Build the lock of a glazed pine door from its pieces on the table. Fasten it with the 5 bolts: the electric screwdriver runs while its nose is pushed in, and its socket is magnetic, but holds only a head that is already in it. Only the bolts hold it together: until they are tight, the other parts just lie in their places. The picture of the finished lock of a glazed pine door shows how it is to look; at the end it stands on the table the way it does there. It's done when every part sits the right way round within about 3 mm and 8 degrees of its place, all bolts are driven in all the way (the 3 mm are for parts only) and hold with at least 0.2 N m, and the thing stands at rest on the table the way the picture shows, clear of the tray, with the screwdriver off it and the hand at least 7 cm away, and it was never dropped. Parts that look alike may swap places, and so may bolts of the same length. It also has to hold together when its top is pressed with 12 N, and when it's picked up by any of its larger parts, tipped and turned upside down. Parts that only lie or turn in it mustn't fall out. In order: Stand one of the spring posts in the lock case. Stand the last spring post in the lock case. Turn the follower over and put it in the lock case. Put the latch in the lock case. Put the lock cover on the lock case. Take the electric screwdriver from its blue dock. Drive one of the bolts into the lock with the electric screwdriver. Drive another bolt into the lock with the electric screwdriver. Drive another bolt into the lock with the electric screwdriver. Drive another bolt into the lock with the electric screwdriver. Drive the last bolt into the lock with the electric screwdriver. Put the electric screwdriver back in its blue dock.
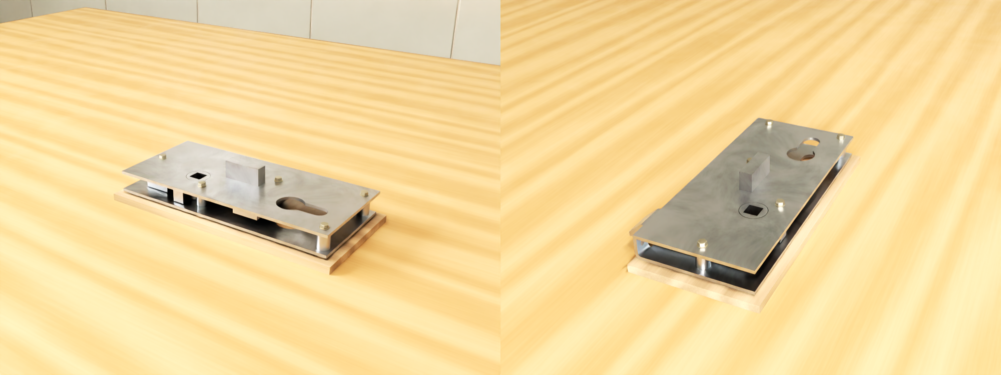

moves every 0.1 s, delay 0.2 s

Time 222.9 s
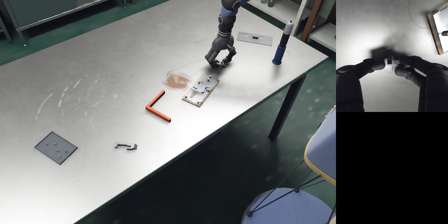C549 R565745549500600500409500459025t500473658i515525660m485517656e655601570

Ri500487496
Rt500509497i500488497m500500501
Rt500507497i500489497
Rt500506498i500490497m500502502
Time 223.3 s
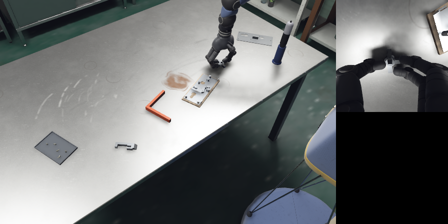C549 R565745549500600500409500459023t500474658i515525660m485514656e655601570

Rt500505498i500491497m500503502
Rt500504498i500492497m500503501
Rt500503499m500503501
Ri500493498
R500495499500501500500
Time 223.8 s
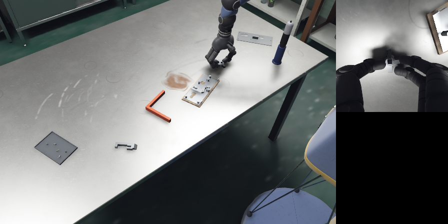C549 R565745549500600500409500459025t500474659i515525661m485517659e655601570

R500488499t500504498i500492497
R497481495501504500500t500505498i500491497
R493477489501509500500
R487477481500516499500m500499500e489493495
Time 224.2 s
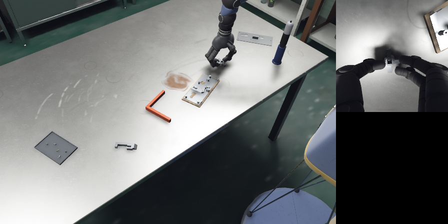C549 R565743549500600500408500460026t500473659i515525661m485518659e656600570

R481477474500522500500
R477481469500527500500e478500492
R475488466500531500500i500492497
R474494464500532500500
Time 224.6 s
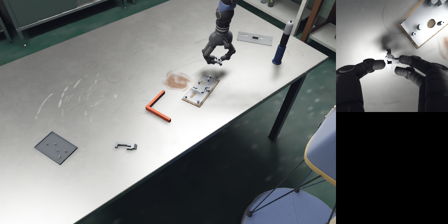C549 R558733540500600500401500486026t500473659i515525661m485517659e652597568

R475499464500530500500m500501500e470512491
R477503467500528500500
R480507472500525501500t500504498
R484509477500521501500
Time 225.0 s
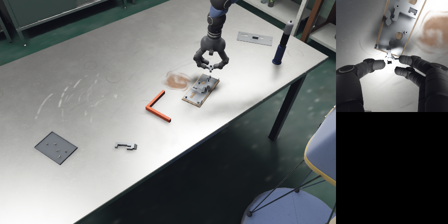C549 R548731526500600501405500532026t500473659i515525661m485517659e640600564

R487508481500517501500t500505498e482513493
R490509486500512501500
R495510492m500499500
R499508497500502500500
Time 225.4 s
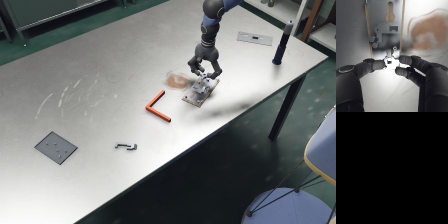C549 R542735517500600501418499557026t500473659i515524661m485518659e631606560

hold
R500499499
hold
Rm500501500
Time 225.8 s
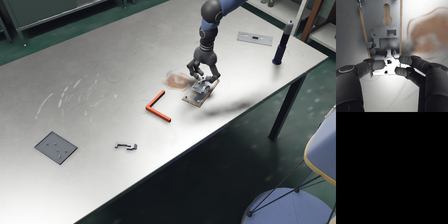C549 R540739515500600501421499561026t500473659i515525661m485517659e629609560

hold
Rt500504498
hold
Rt500505498
hold
Rm500499500
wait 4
Rm500501500
hold
hold
hold
Ri500492496
hold
hold
Rm500499500
